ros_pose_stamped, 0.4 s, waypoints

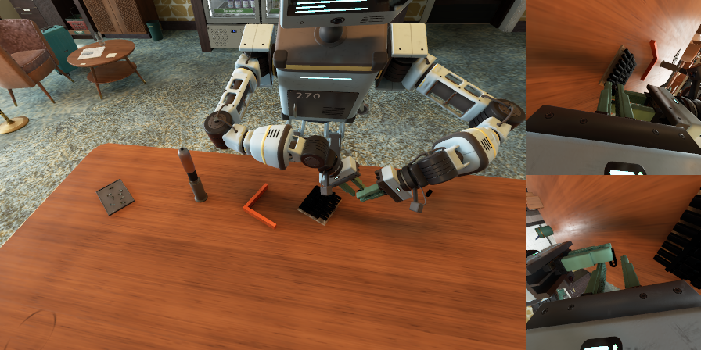R 472 130 92, 0 71 -71, 0 -71 -71, 27. L 495 143 91, 0 -71 -71, 0 -71 71, 8. Base. Camera 994 -50 717, -65 -15 -74, -17 98 -5
right_pose: {position: {x: 0.4723, y: 0.1298, z: 0.0920}, orientation: {x: -0.924, y: 0.001, z: 0.000, w: 0.382}}
right_gripper: {position: 0.0274}
left_pose: {position: {x: 0.4950, y: 0.1433, z: 0.0913}, orientation: {x: 0.923, y: 0.002, z: 0.000, w: 0.384}}
left_gripper: {position: 0.0084}
base: {forward: 0.0000, left: 0.0000, turn_left: 0.000}

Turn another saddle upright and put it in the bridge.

right_pose: {position: {x: 0.4724, y: 0.1297, z: 0.0920}, orientation: {x: -0.923, y: 0.001, z: 0.002, w: 0.385}}
right_gripper: {position: 0.0246}
left_pose: {position: {x: 0.4949, y: 0.1433, z: 0.0914}, orientation: {x: 0.924, y: 0.003, z: 0.000, w: 0.383}}
left_gripper: {position: 0.0059}
base: {forward: 0.0000, left: 0.0001, turn_left: 0.000}
